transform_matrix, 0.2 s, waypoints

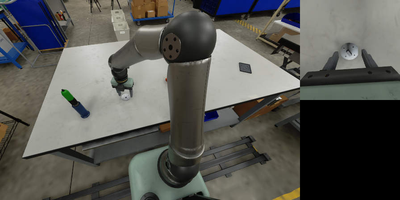R 463 166 27, 1 1 -100, -38 -93 -1, 63. Base. Camera 4 131 548, 58 -15 -80, -25 -97 0
matrix: 0.926 -0.378 0.010 0.463 -0.378 -0.926 0.007 0.166 0.007 -0.010 -1.000 0.027; gripper: 0.063
base: 0.000 0.000 0.000

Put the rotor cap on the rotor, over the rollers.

matrix: 0.995 -0.104 0.007 0.463 -0.104 -0.995 0.009 0.166 0.006 -0.010 -1.000 0.029
